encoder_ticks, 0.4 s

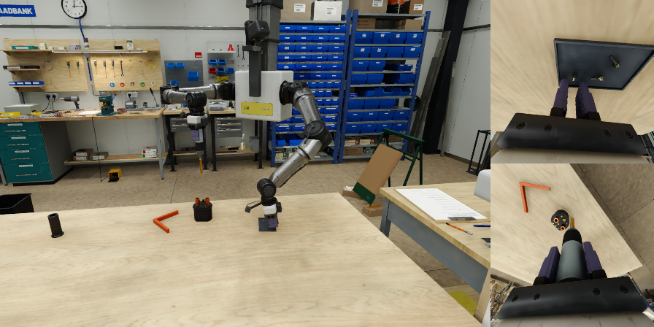R joints 90 26 -90 98 90 -90 -23, 520 -73 385, 0 0 -100, -100 -9 0, 37. L joints 64 37 -110 73 -108 62 -21, 502 322 29, -8 20 -98, -93 -38 0, 16. Torso joints 463. Base. Camera 1534 801 689, -81 -49 -32, -52 86 -1
3068,2348,1023,3166,3068,1025,1784,37,2771,2471,797,2874,816,2749,1813,16,463,0,0,2048

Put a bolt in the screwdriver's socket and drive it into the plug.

3069,2348,1024,3165,3069,1024,1784,0,2768,2467,798,2867,815,2745,1812,13,464,0,0,2048
